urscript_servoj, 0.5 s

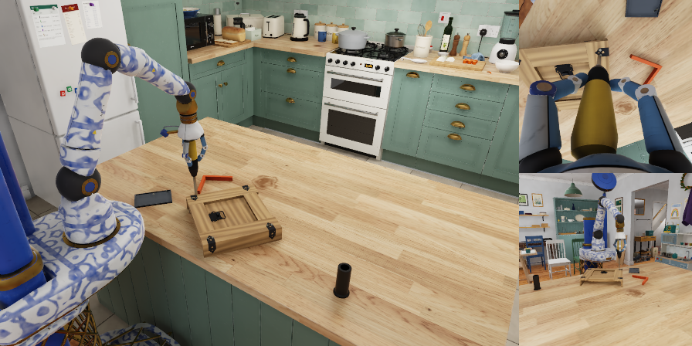R joints 1 18 1 109 1 50 -21, 493 2 224, 5 1 -100, 93 36 5, 27, tips 0 -36 146, 13 6 145, -14 5 146. Torso joints 533. Base. Camera -382 -933 868, 70 51 -49, 59 -81 0
servoj([0.0097, 0.3220, 0.0107, 1.8978, 0.0096, 0.8724, -0.3706])
rq_move(206)
set_thumb([0.000, -0.036, 0.146])
set_index([0.013, 0.006, 0.145])
set_middle([-0.014, 0.005, 0.146])
set_torso([0.533])
set_base([0.000, 0.000, 0.0000])

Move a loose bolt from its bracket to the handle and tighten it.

servoj([-0.0025, 0.3085, 0.0143, 1.9234, 0.0077, 0.8601, -0.3553])
rq_move(232)
set_thumb([0.000, 0.001, 0.128])
set_index([-0.008, -0.019, 0.123])
set_middle([0.007, -0.020, 0.126])
